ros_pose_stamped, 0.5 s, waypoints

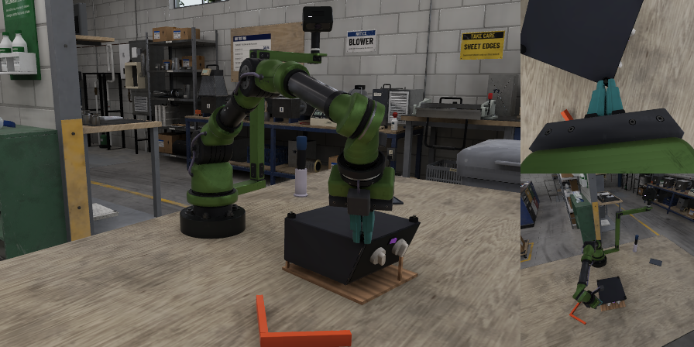R 491 -135 130, -15 41 -90, 94 35 1, 7. Camera 821 -805 378, -62 76 -20, 77 64 0
pose: {position: {x: 0.4913, y: -0.1346, z: 0.1301}, orientation: {x: -0.554, y: -0.802, z: -0.130, w: 0.181}}
gripper: {position: 0.0065}

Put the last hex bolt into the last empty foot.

pose: {position: {x: 0.4913, y: -0.1346, z: 0.1303}, orientation: {x: -0.554, y: -0.802, z: -0.130, w: 0.181}}
gripper: {position: 0.0115}
